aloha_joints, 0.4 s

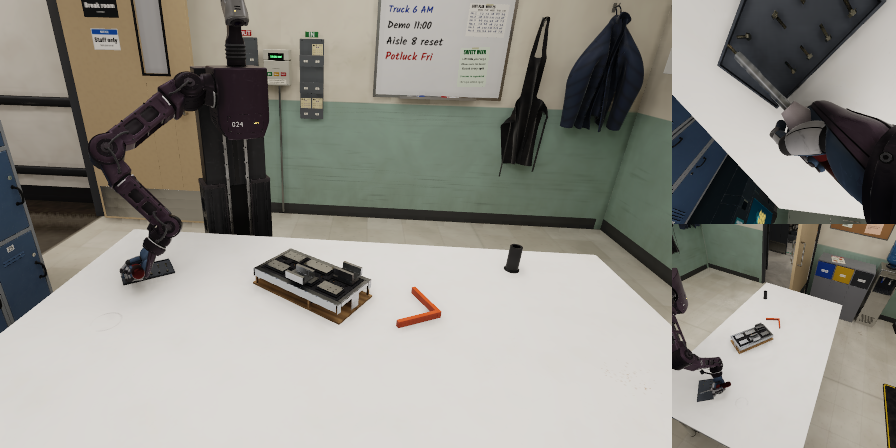R joints 39 60 -100 95 19 -81 -18, 295 -452 52, 5 -99 -14, 11 14 -98, 0, tips 31 55 85, 16 29 61, 5 27 61, -7 23 59, -18 23 58. Torso joints 774. Base. Camera 1461 -366 671, -81 43 -41, 46 89 2
[0.683, 1.041, -1.752, 1.653, 0.329, -1.412, -0.314, 0.00, 0.031, 0.055, 0.085, 0.016, 0.029, 0.061, 0.005, 0.027, 0.061, -0.007, 0.023, 0.059, -0.018, 0.023, 0.058, 0.774, 0.000, 0.000, 0.000]

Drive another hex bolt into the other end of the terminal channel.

[0.688, 1.048, -1.753, 1.663, 0.335, -1.413, -0.314, 0.00, 0.029, 0.059, 0.083, 0.018, 0.039, 0.045, 0.004, 0.037, 0.047, -0.009, 0.034, 0.042, -0.019, 0.034, 0.037, 0.774, 0.000, 0.000, 0.000]
